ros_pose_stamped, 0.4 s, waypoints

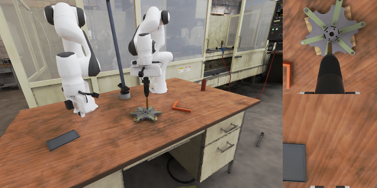R 482 -400 171, 0 0 -100, 94 34 0, 13. L 398 18 241, 0 0 -100, -72 -69 0, 35. Camera 1143 -393 473, -84 42 -35, 47 88 -6
right_pose: {position: {x: 0.4817, y: -0.4000, z: 0.1710}, orientation: {x: 0.573, y: 0.820, z: 0.003, w: 0.000}}
right_gripper: {position: 0.0133}
left_pose: {position: {x: 0.3983, y: 0.0180, z: 0.2412}, orientation: {x: 0.920, y: -0.391, z: 0.001, w: 0.002}}
left_gripper: {position: 0.0354}

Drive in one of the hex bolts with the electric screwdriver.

right_pose: {position: {x: 0.4817, y: -0.3997, z: 0.1709}, orientation: {x: 0.573, y: 0.820, z: 0.003, w: 0.000}}
left_pose: {position: {x: 0.3980, y: 0.0186, z: 0.2374}, orientation: {x: 0.921, y: -0.390, z: 0.000, w: 0.002}}
left_gripper: {position: 0.0260}
